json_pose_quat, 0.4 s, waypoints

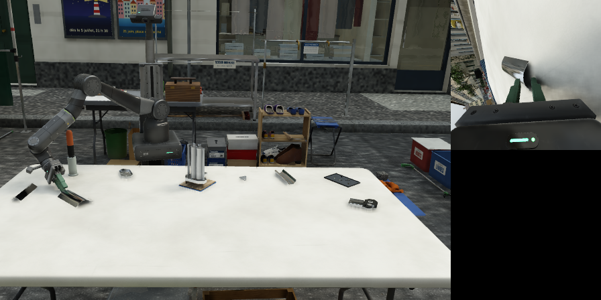R 529 -459 784, 68 46 -57, -47 -32 -82, 22. Base. Camera 2321 -213 1518, -92 25 -31, 26 97 2
{"arm": {"position": [0.529, -0.459, 0.784], "rotation": [0.411, -0.781, 0.417, -0.219], "gripper": 0.022}, "base": [0.000, 0.000, 0.000]}

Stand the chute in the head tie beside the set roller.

{"arm": {"position": [0.547, -0.448, 0.785], "rotation": [0.410, -0.781, 0.419, -0.214]}}
